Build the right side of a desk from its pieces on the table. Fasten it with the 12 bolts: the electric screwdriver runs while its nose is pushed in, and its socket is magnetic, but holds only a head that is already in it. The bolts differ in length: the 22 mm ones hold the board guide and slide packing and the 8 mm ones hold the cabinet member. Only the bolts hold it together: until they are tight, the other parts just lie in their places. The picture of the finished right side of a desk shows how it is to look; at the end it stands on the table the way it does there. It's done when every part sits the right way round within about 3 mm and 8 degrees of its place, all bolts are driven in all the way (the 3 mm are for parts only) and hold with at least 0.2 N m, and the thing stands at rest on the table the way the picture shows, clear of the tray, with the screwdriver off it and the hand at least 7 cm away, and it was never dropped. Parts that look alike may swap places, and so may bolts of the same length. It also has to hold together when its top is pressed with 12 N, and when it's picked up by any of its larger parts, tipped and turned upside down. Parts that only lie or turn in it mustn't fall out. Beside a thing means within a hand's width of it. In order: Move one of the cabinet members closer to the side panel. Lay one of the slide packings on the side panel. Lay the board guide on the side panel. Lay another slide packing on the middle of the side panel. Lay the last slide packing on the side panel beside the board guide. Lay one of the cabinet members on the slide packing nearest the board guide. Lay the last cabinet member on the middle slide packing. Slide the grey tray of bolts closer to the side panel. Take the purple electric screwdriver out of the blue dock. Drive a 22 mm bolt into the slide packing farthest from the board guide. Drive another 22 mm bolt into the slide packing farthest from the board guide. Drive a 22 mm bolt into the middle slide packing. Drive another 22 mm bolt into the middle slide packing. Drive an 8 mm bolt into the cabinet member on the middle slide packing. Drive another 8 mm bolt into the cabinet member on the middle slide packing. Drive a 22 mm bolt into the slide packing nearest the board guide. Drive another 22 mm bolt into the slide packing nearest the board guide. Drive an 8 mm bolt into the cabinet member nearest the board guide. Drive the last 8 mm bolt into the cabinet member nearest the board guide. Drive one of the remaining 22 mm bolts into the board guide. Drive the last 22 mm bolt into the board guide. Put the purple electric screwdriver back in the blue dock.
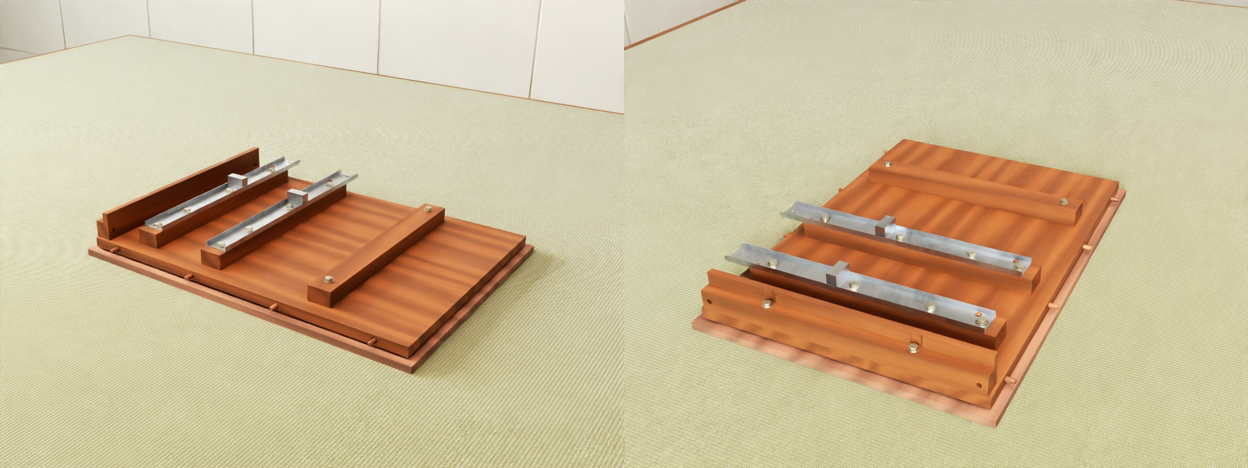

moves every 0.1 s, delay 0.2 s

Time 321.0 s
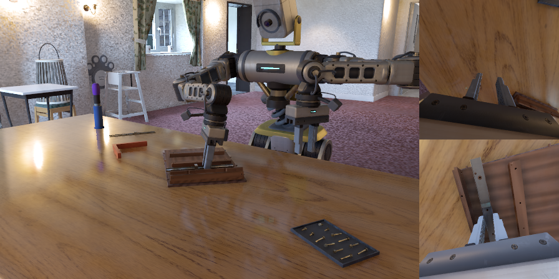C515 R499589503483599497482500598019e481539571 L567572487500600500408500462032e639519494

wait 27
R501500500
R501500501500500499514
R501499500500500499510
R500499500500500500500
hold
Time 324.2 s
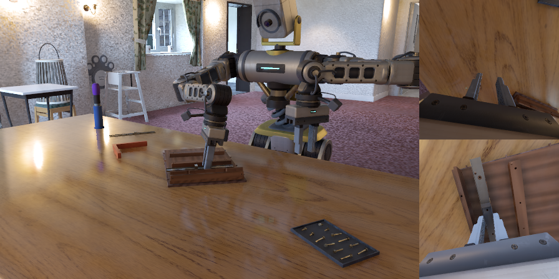C515 R499589503484599497482500598033e481539571 L567573487500600500408500462032e639519494

hold
R499498500
R499494500
R500489499
R500485499
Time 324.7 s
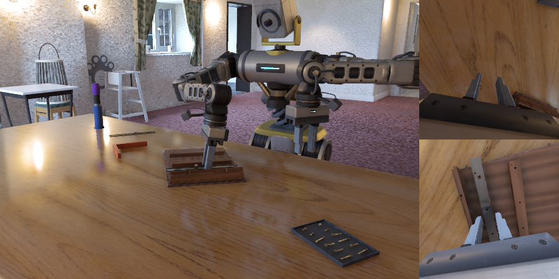C515 R499588503484599497482500598029e481538571 L567572487500600500408500462032e639519494

R500483499
R500483499
R501487500
R500491501
R500496501
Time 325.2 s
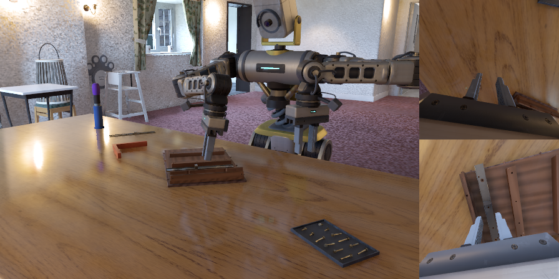C515 R499580503484599497482500598029e481534570 L567572487500600500408500462032e639519494

hold
hold
hold
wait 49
R499498502
R497495506
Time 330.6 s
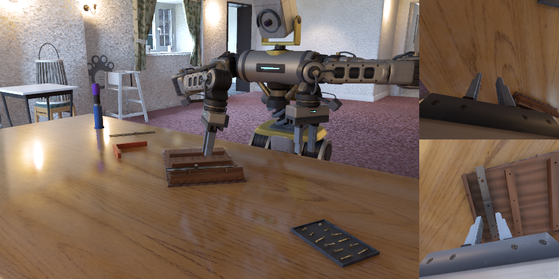C515 R499579503484599497482500598029e480534570 L567572487500600500408500462032e639519494

R494491513
R490486521500499500500e479492515
R486480527e472482521
R484477532500499500500e470472526
R481476536500498500500e470468531 Le500499500
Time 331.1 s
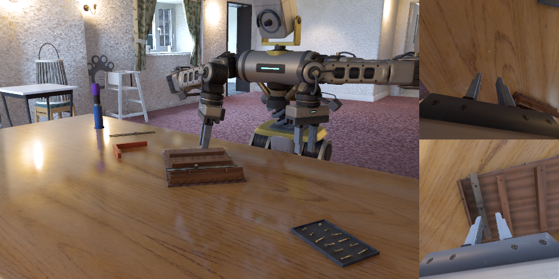C515 R495572512484599496481501598029e472530577 L567573487500600500408500462032e639519494

R478476537e472472534
R477479538501499500500e475476536 Le500502500
R479479539501498500500
R480482540501498499504
R480484540e484487541
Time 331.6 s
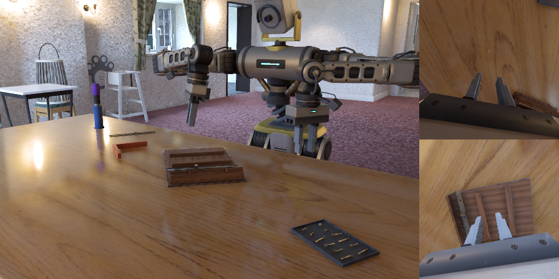C515 R484560532483598496478501598029e457517596 L567573487500600500408500462032e639519494

R480488540501499500500e487483544 Le500500500
R479489541501498500500
R478490542500498500505
R476494543
R476497543501498500503
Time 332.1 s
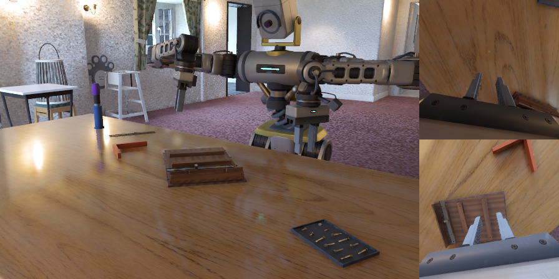C515 R472553554484599495475501597038e449512620 L567572487500600500408499462032e639519494

R477499542
R478502541501499500500
R478504541501498500500
R477506542
R477508543500499500500
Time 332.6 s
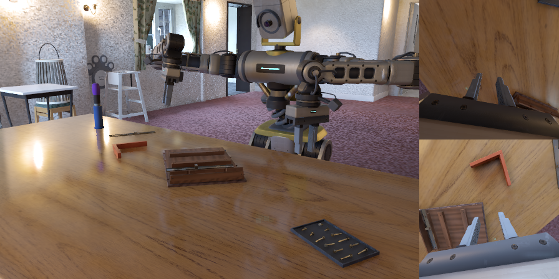C515 R459553577484599495472500596041e450516648 L567573487500600500408500462032e639519494

R478510543500498500504
R479513544
R480515542500499501500
R480516540501499501500
R481517538501498500504
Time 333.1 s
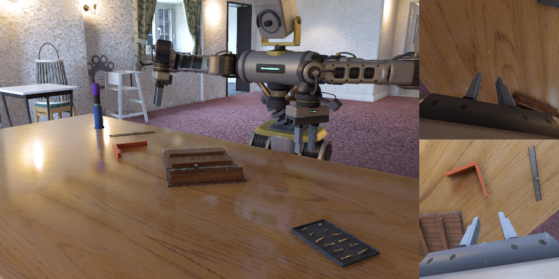C515 R447560601484598494469501595041e462521674 L567572487500600500408500462032e639519494

R480519538500498500504e527506529
R480521537500499500497
R480523536500499500500
R481525536e523502518
R483527536500499501500 Le500497500
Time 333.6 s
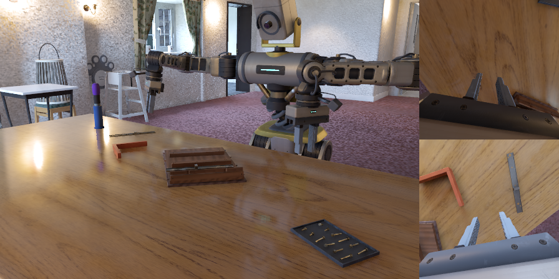C515 R436571621484599494466501594042e477523689 L567572487500600500408499462032e639520494

R484526533500498501500e517502511
R486522529
R489517523
R493511516
R496507509501500500500
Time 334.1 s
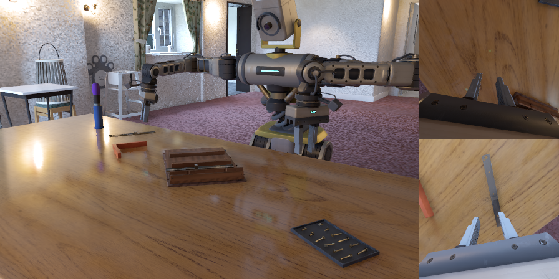C515 R428583638484598493464501593042e485523695 L567572487500600500408500462032e639520494

hold
hold
R501500500
hold
hold
hold
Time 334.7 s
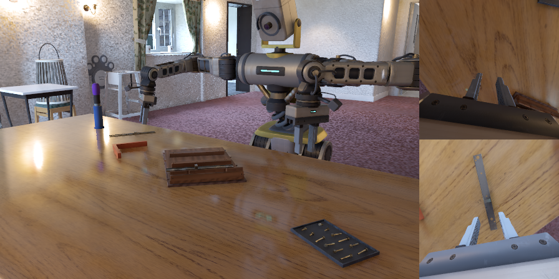C515 R427585640484598494464500593042e486523696 L567572487500600500408500462032e639520494

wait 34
R499501500
R496504499
R492508498
R488513497
R486516497
R488517497
R491515497
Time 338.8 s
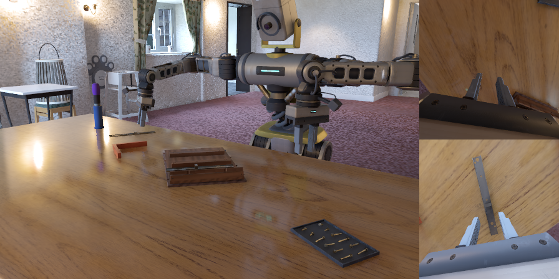C515 R423590639484598494464500593042e481523693 L567572487500600500408500462032e639520494

R495511498
R499508499
R501505500
R500503500
R500502499
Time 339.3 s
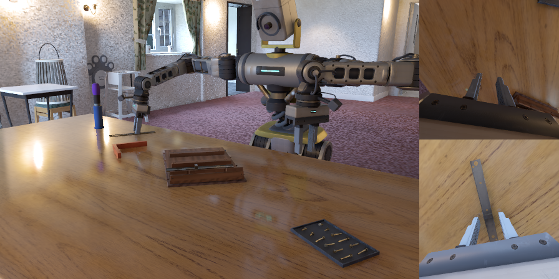C515 R420596638484598494464500593042e478523691 L567572487500600500408500462032e639520494

hold
hold
R500500500500500500460
R500500500500500500460
R500500500500500500469
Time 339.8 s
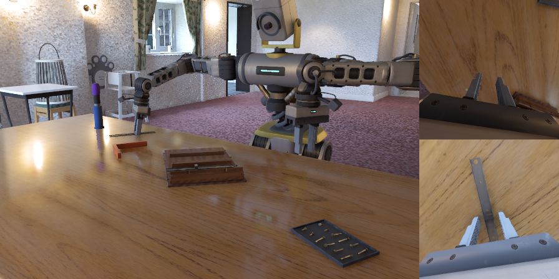C515 R420597638484598494464500593042e478523691 L567572487500600500408500462032e639520494

hold
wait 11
R500497500
R500492500
R501486498500498500500
R503483494500495500500
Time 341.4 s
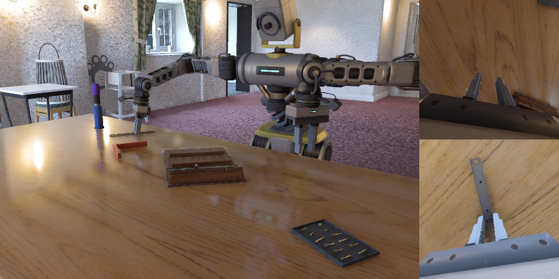C515 R420595638484598494464500593019e479523691 L567572487500600500408500462032e639520494

R508482487502491499500
R513482479503485499500
R517485469504478499500
R520489462504474498500e483504486
R522491459504472498500
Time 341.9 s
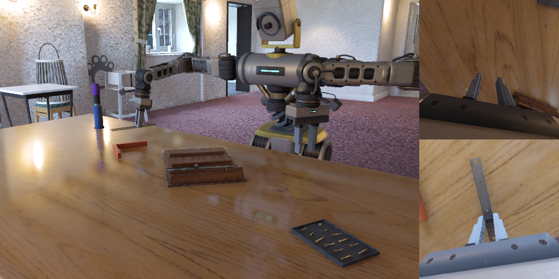C515 R425586629486599494443497582019e476523689 L567572487500600500408500462032e639520494

R523491459504471498500
R524489460504470497500
R524489461503470497500
R523491461502470498500
R523494462502470498500
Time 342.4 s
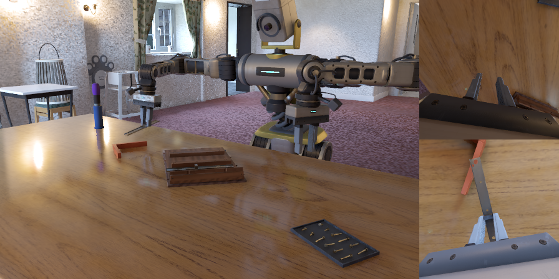C515 R438581607493600496408495540019e465524678 L567572487500600500408500462032e639520494

R523495461502470497500e479498466
R523495460502469497500
R523495459501469497500
R524496459501470497500e483498458
R523495458500470497500 Le500502500
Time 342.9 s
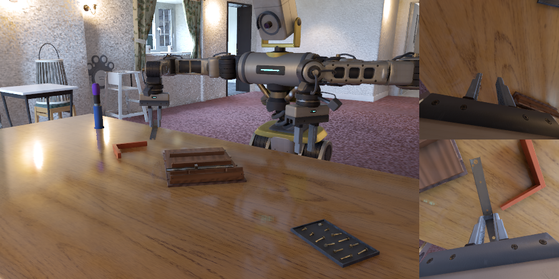C515 R451578585500600498402500482019e453525658 L567573487500600500408500462032e639519494

R524495458500470497500e489497455
R524497458499470497500 Le500502500
R525498458498470497500e495498454
R524500458499470497500
R523498458498469497500
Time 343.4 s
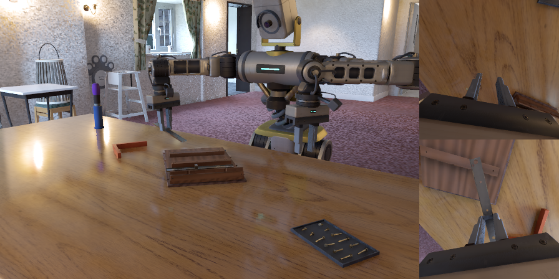C515 R465576562507600500428504431019e448524633 L567573487500600500408500462032e639520494

R523501458498469496500
R524502458497470496500
R525504459496470496500
R524505461496471496500e513502460
R521506465497473497500
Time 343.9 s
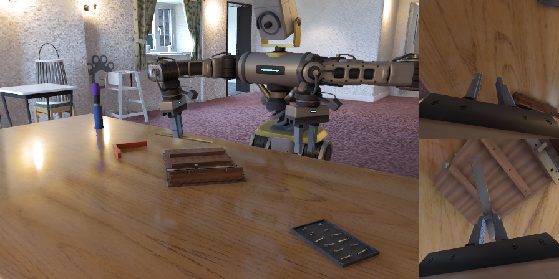C515 R478576539513599502479504402019e452526608 L567572487500600500408500462032e639520494

R517506470497477497500
R512507478497484498500
R507506486498490499500
R503505493499495499500
R500504498
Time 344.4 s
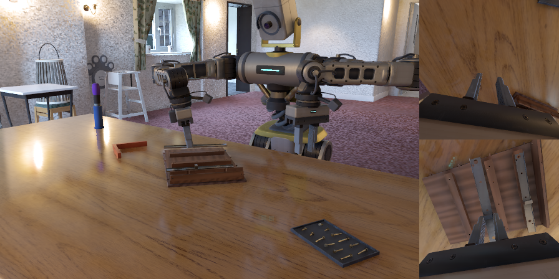C515 R486580525517598503516500401019e458528593 L567572487500600500408500462032e639520494

hold
hold
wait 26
R500500499
R500501496
R501502493
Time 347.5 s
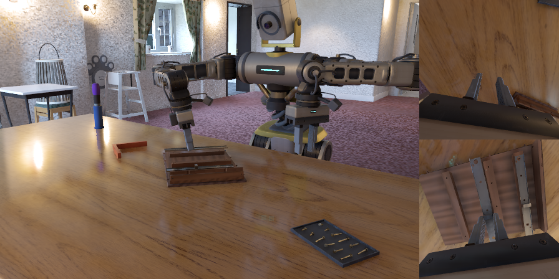C515 R486581524518598503517500401019e459528592 L567572487500600500408500462032e639520494

R501504491
R501506490
R502508491
R501509494
R500509497
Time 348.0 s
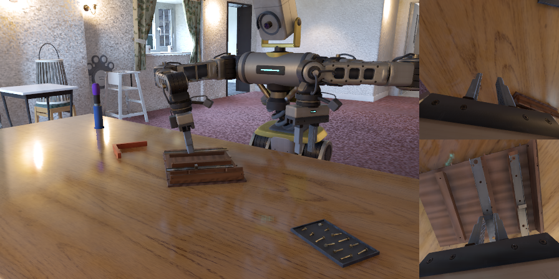C515 R487583520518598503517500401019e462530588 L567572487500600500408500462032e639520494

R500508498
R500506499
R500504500
R500503500
R499503500
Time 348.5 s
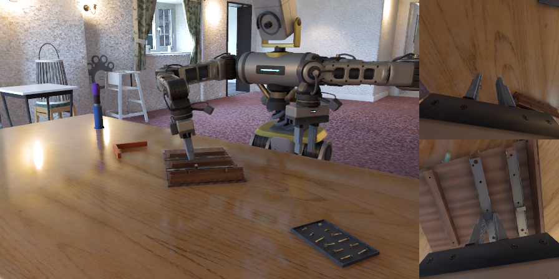C515 R487587518518598503517500401019e462532587 L567572487500600500408500462032e639520494

hold
R500502501
hold
R500501500
R500501500
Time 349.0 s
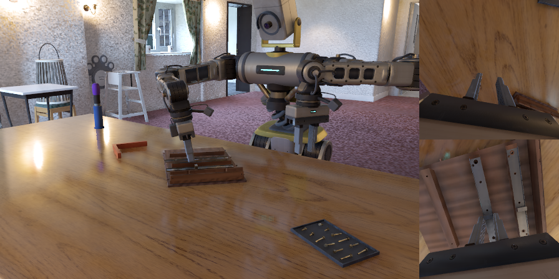C515 R487589519518598503517500401019e462532588 L567572487500600500408500462032e639520494

R501502500
hold
R500501500
R500501500
hold
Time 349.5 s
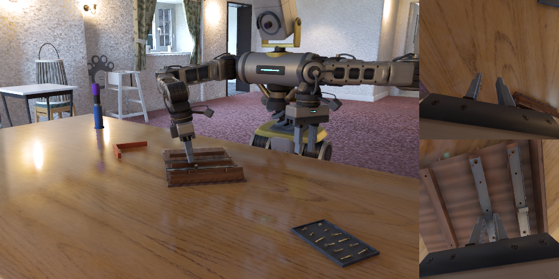C515 R487589519518598503517500401019e462533588 L567572487500600500408500462032e639520494

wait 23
R500500500
R500499500500499500514
R500498500500499500510
hold
hold
hold
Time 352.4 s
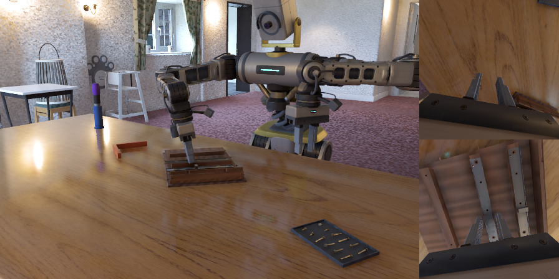C515 R487589519517598503518500402029e462532588 L567572487500600500408500462032e639520494

R499499500
R499497500
R500492500
R500488501
R500484501
R500482501e499488500
R500484500
